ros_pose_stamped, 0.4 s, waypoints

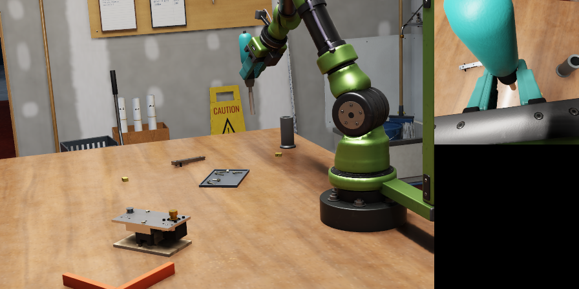R 56 -558 245, 28 -67 -68, -92 -39 0, 30. Camera 561 1185 455, -22 -95 -22, -97 24 -7
pose: {position: {x: 0.0563, y: -0.5585, z: 0.2454}, orientation: {x: 0.764, y: -0.508, z: 0.331, w: 0.222}}
gripper: {position: 0.0297}

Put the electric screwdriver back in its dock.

pose: {position: {x: -0.0698, y: -0.6579, z: 0.2213}, orientation: {x: 0.606, y: -0.671, z: 0.289, w: 0.316}}
gripper: {position: 0.0001}
